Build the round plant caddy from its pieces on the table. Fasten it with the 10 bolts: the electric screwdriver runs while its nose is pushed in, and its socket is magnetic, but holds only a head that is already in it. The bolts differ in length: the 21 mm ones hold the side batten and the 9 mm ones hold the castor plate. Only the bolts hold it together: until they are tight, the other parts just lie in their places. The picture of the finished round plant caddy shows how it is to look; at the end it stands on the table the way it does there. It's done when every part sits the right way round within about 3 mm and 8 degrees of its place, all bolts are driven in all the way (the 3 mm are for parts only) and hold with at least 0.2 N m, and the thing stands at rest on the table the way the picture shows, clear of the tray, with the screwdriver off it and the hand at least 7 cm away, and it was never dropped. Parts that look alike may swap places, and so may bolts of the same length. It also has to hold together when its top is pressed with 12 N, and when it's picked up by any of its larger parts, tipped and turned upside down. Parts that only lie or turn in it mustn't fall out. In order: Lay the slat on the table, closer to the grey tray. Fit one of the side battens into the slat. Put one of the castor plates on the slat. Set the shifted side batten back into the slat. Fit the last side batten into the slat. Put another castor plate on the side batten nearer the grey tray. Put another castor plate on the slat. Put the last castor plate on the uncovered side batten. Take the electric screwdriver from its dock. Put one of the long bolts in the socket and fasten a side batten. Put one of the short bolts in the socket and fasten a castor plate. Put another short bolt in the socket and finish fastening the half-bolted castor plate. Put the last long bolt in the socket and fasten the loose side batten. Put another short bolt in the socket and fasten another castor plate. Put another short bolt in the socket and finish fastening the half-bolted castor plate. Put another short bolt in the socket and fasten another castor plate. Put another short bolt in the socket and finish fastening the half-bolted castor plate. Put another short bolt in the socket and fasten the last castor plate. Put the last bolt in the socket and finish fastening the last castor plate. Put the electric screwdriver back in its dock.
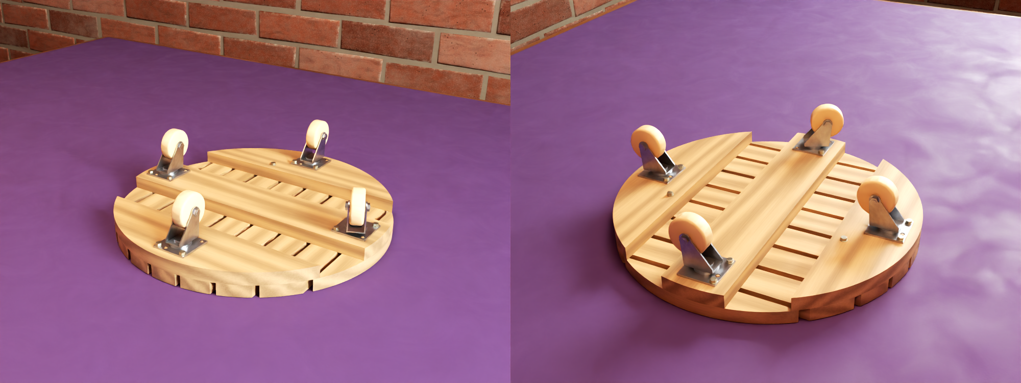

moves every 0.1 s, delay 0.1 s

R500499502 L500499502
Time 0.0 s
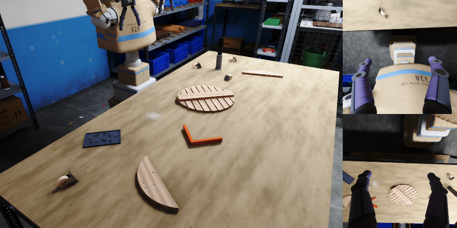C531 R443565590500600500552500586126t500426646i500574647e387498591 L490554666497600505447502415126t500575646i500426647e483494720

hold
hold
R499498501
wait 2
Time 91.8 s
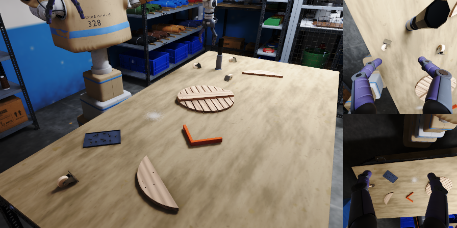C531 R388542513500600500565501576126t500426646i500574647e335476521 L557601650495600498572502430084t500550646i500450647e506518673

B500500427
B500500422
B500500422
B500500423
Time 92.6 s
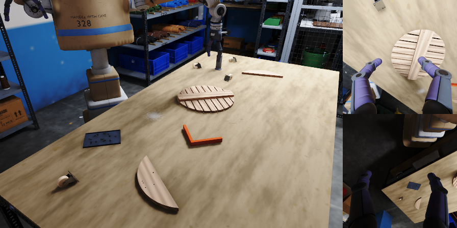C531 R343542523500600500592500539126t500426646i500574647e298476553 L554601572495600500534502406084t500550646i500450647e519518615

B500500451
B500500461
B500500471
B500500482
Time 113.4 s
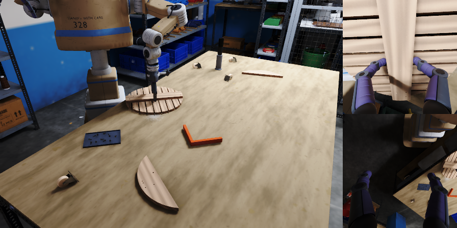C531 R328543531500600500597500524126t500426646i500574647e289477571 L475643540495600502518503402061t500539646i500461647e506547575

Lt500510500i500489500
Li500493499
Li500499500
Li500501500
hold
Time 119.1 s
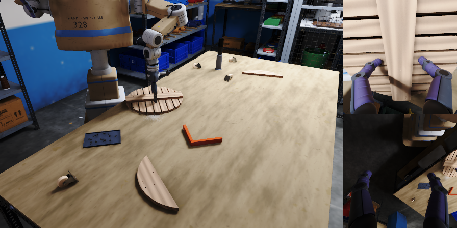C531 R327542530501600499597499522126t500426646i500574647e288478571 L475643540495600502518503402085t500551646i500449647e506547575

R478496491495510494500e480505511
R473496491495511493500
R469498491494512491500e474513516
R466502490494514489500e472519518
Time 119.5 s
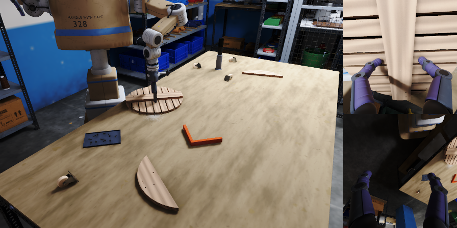C531 R317541526510599492599491509126t500426646i500574647e278481576 L475643540495600502518503402085t500551646i500449647e506547575

R465505490494515488500e471524517
R464510490495515487500e469529515 L500498501
R466517490496514486500e469535512
R471524489497513485500e470541508
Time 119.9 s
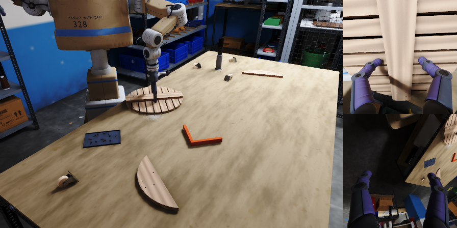C531 R303544520526595480595472489126t500426646i500574647e264492584 L474643541495600502518503402085t500551646i500449647e506547575

R479530488498511485500e474544502
R488535486499509485500
R500540483501506485500e482550488
R513542481502503486500
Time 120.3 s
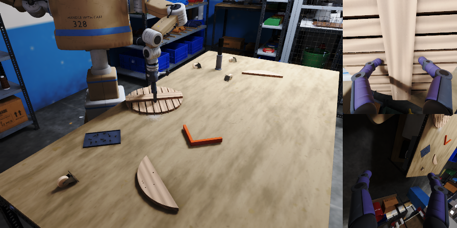C531 R294557514545585472582449475126t500426646i500574647e252513585 L474643541495600502518503402085t500551646i500449647e506547575

R526542480502500488500e495547474
R538539480502497491500
R549536480502494493500e509539458
R556531482501491496500e515532454
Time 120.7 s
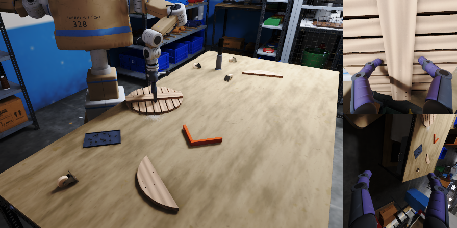C531 R305575505560576476571435473126t500426646i500574647e249532574 L474643541495600502518503402085t500551646i500449647e506547575

R560526484500489500500e522521452
R561520486498488504500e527509451
R559515489497488507500e530500453
R553512492495489510500e533491457
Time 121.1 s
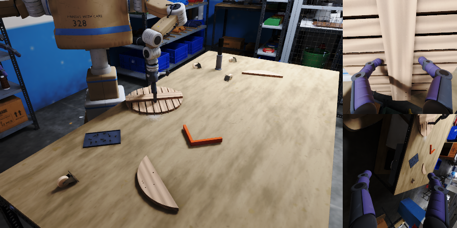C531 R330588498564576487574435484126t500426646i500574647e258542554 L474643540495600502518503402085t500551646i500449647e506547575

R543508493493489513500e535483462
R537505492491489515500e536475466
R527505491490491516500e535474473
R518500488489493516500e533471480
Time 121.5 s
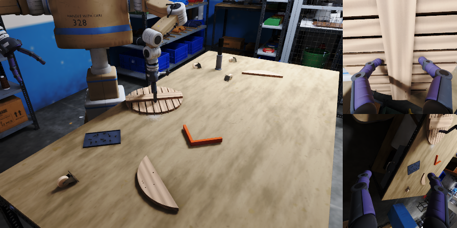C531 R350593493551585490586449504126t500426646i500574647e273535537 L474643540495600502518503402085t500551646i500450647e506547575

R511497486488495516500e532468485
R504495485487496516500e530469489
R499492485487497516500e528470493
R496491485488498514500e525473497
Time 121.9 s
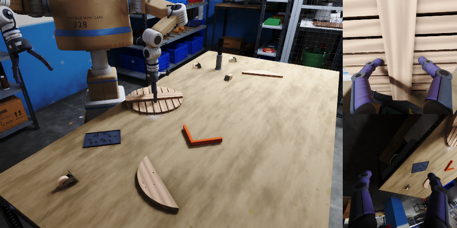C531 R354593486531592478594473519126t500426646i500574647e287522531 L475643540495600502518503402085t500551646i500450647e506547575

R495490486490498512500e521477499
R494488487491499510500
R494489490492500508500e515485501
R495492493494500506500
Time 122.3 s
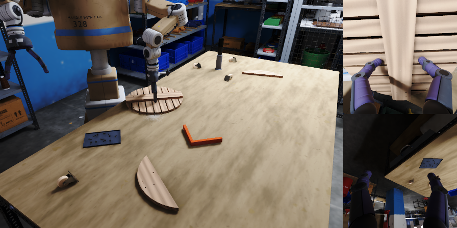C531 R352589479515592464597494524126t500426646i500574647e295511531 L475643540495600502518503402085t500551646i500450647e506547575

R497494497
R498497499499500501500
hold
hold
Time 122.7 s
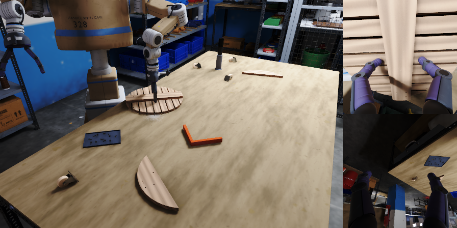C531 R350586476510591459597501524126t500426646i500574647e297508531 L475643541495600502518503402085t500551646i500450647e506547575

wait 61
L500498501
L500495501
L499491501
L499485501
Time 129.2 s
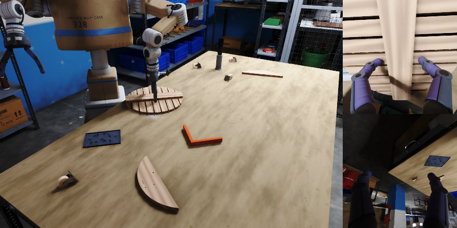C531 R350587476510591459597501524126t500426646i500574647e298508531 L475642540495600502518503402085t500551646i500450647e506547575

L500480501500499500500
L500473501499497500500e502483501
L500469499498494500500t500501500i500499500e501475500
R500499502 L500467496497489500500e500470500
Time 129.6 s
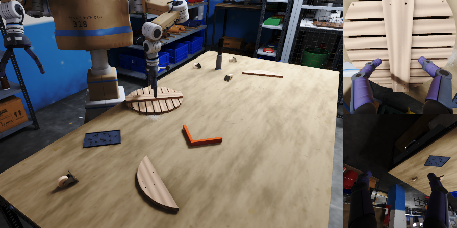C531 R350587476510591459597501524126t500426646i500574647e298508531 L475634540495600501520502402085t500551646i500450647e508542576

Re504501501 L501466494496483500500t500502500i500498500e501472502
L501468493494477501500
L502469493493472501500t500503500i500497500e503482506
L502469490492468502500e500478505
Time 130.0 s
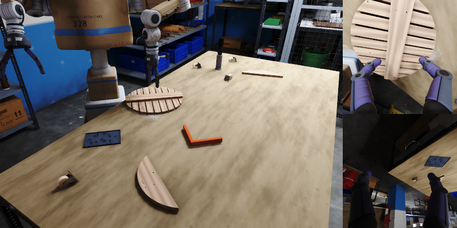C531 R350587476510591459597501524126t500426646i500574647e298508531 L475620537496600492544495410088t500553646i500448647e509530578

L502471491491467503500t500503500i500497500e499478506
L501469492490467504500
L501467492490466505500t500503500i500497500e500481507
L501468493490467506500t500502500e499480507
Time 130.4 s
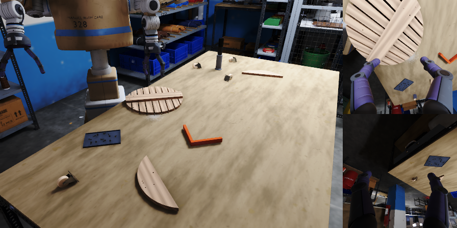C531 R350587476510591459597501524126t500426646i500574647e298508531 L476607532499597477581487443094t500556646i500445647e510521582

L500468494490468507500t500502500i500497500e498478508
L499468495490469508500
L499471496490472508500i500499500e496481508
L500476497492477507500
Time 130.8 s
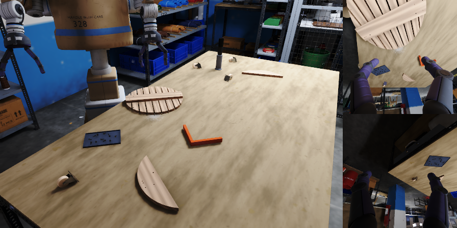C531 R350587476510591459597501524126t500426646i500574647e298507531 L477593528505593462599491491099t500558646i500442647e510512586

L500481499494482506500e497489505
L500487500496488504500
L500492500497493502500
L500496500499497501500
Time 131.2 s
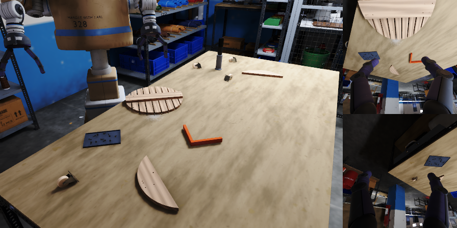C531 R350587476510591459597501524126t500426646i500574647e298508531 L477584527509589455598500520100t500558646i500442647e509506589

hold
hold
L499499502
hold
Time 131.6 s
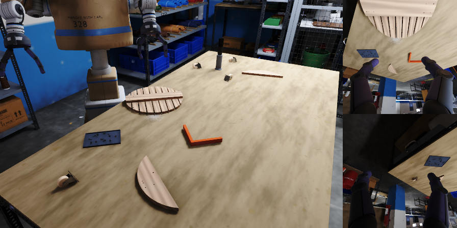C531 R350587476510591459597501524126t500426646i500574647e298508531 L478584526509589455597501522100t500558646i500442647e509506589

B500500501
B500498505
B500496511
B500493518
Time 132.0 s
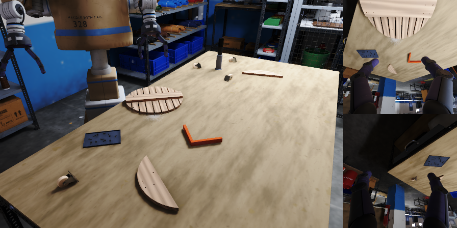C531 R351587476510591459597501525126t500426646i500574647e298508531 L478584528510589455597501523100t500558646i500442647e509506590

B500491524
B500489531
B500487538
B501484544
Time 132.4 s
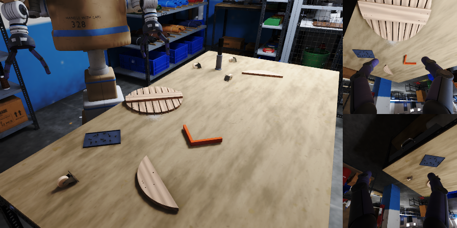C531 R359587472513591460594501533126t500426646i500574647e301508524 L481584534513589456595501531100t500558646i500442647e507506597

B501482549
B501480554
B501478560
B501477565
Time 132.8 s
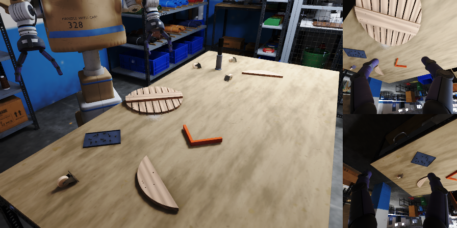C531 R374587467520591463588501548126t500426646i500574647e308508510 L485584547520589458589501546100t500558646i500442647e501506613

B501476568
B501474572
B501473575
B502472577
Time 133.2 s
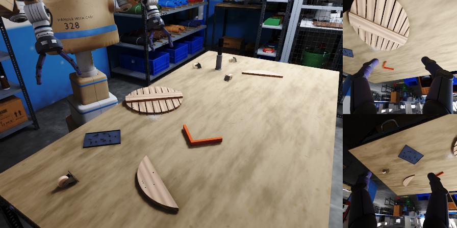C531 R395587464527591468576501565126t500426646i500574647e322508492 L487584567528589463577501563100t500558646i500442647e489506634

B502470580
B502470581
B502470583
B502469585
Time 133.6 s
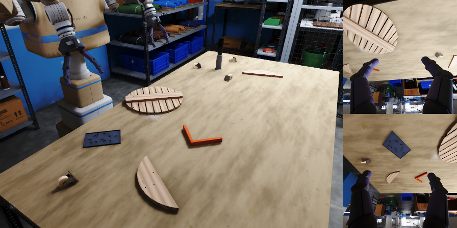C531 R421587467534591475557501582126t500426646i500574647e342508476 L484584588537589472559501581100t500558646i500442647e470506653

B502470583
B502470584
B502471582
B501471579
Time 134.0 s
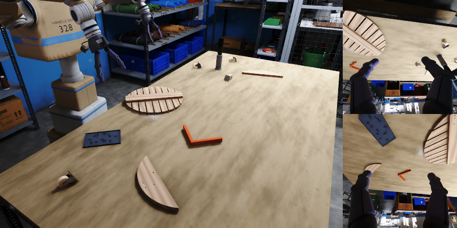C531 R445587476539591485535501594126t500426646i500574647e367508465 L475584609543589482537501593100t500558646i500442647e445506669

B501471579
B502473576
B502474572
B501475568
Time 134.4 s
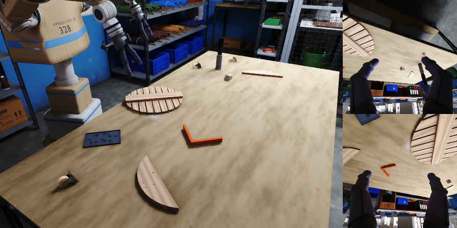C531 R465587489542591495511501599126t500426646i500574647e392508460 L463584626546589492514501599100t500558646i500442647e419506677

B501476564
B501478561
B501480556
B501482550
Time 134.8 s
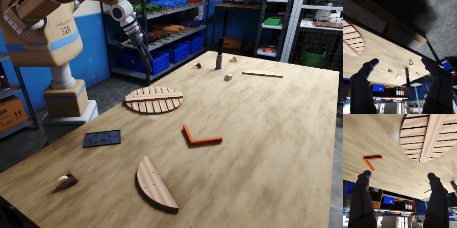C531 R478587503542591503492501600126t500426646i500574647e413508461 L450584637546589501495501600100t500558646i500442647e396506679

B500484545
B500486538
B500488532
B500491525
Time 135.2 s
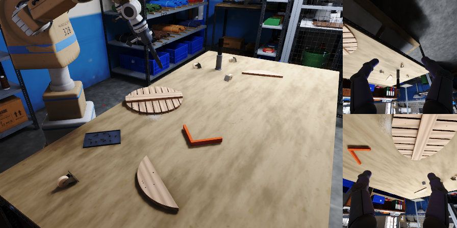C531 R486587514541591508479501598126t500426646i500574647e427508464 L440584644546589507482501598100t500558646i500442647e380506678

B500493519
B500496512
B500498505
hold
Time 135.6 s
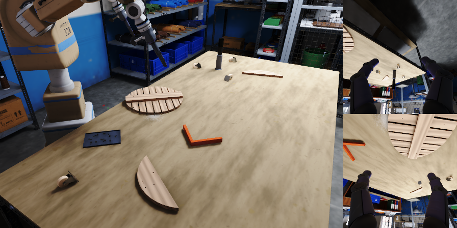C531 R488587519541591510474501597126t500426646i500574647e434508466 L436584646545589510477501597100t500558646i500442647e374506676

hold
hold
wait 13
R500500496500501500500
R501503491500503500500t500502500i500499500
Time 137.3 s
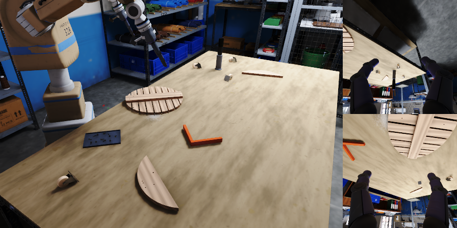C531 R488587519541591510474501597126t500426646i500574647e434508466 L436584646545589510477501597100t500558646i500442647e374506676

R504507484500505501500t500504501i500494502
R506511476500508502500t500509503i500485504
R507515467500511502500t500517504i500473505
R507517460500513501500t500521504i500468504
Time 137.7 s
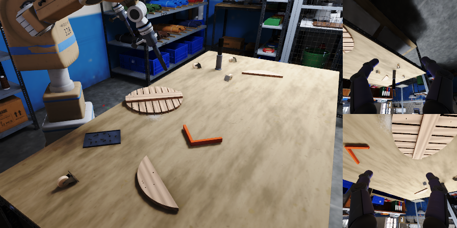C531 R490590512540591507482500598121t500430647i500568649e434510463 L436584646545589510477501597100t500558646i500442647e374506676

R506519456499514501500t500525502i500462499
R504520455499514502500t500516499i500476497e497511486
R500522454499515501500t500482495i500529495
R495522452499515501500t500482496i500524497e494520478
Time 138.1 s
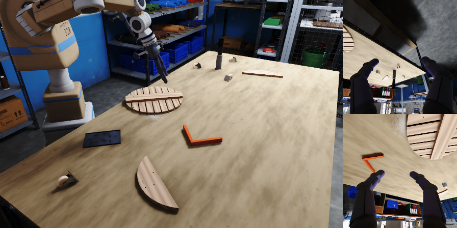C531 R493599493538592498502501600053t500458651i500528650e433516456 L436584646545589510477501597100t500558646i500442647e373506676

R492520453499514501500t500492496i500521496
R491519452499515500500t500496498i500512497
R489519451499516500500i500511498
R488518453499515500500t500499500i500503499
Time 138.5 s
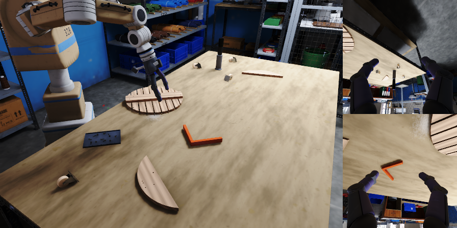C531 R491609471535593489525502597096t500442646i500555647e429523445 L436584645545589510477501597100t500558646i500442647e373506676

R488518454498515499500t500500499i500501500
R488519453498516499500t500502500i500498500
R489518452498516498500
R490516452498516498500t500503500i500497500
